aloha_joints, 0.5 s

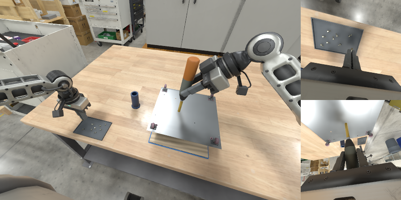R joints 58 27 -46 98 88 -84 -34, 454 -8 236, -3 68 -73, -100 -3 0, 34. L joints 38 79 -58 104 -104 73 -156, 362 414 43, 1 0 -100, 1 100 0, 2. Torso joints 394. Base. Head 16 46. Camera 117 22 508, 67 19 -72, 27 -96 0
[0.660, 1.381, -1.006, 1.821, -1.808, 1.282, -2.725, 0.02, 1.019, 0.464, -0.797, 1.703, 1.540, -1.466, -0.591, 0.31, 0.394, 0.000, 0.000, 0.000, 0.273, 0.801]

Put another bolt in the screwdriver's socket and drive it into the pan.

[0.695, 1.325, -0.983, 1.762, -1.716, 1.372, -2.679, 0.00, 1.085, 0.408, -0.806, 1.680, 1.548, -1.502, -0.544, 0.00, 0.394, 0.000, 0.000, 0.000, 0.275, 0.801]
